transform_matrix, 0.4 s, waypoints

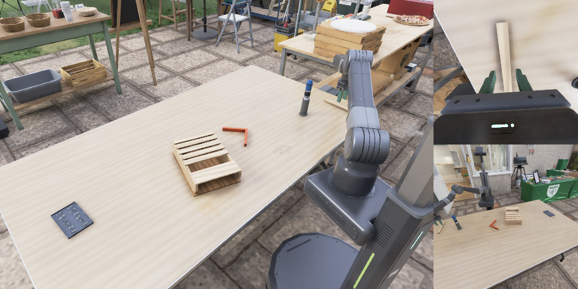R 609 -523 820, 0 0 -100, -17 98 0, 44. Base. Camera -418 810 1645, 71 -36 -61, -45 -89 0
matrix: -0.985 -0.173 0.003 0.609 -0.173 0.985 0.000 -0.523 -0.003 -0.001 -1.000 0.820; gripper: 0.044
base: 0.000 0.000 0.000

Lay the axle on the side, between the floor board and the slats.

matrix: -0.985 -0.175 0.003 0.611 -0.175 0.985 0.001 -0.522 -0.003 0.000 -1.000 0.779
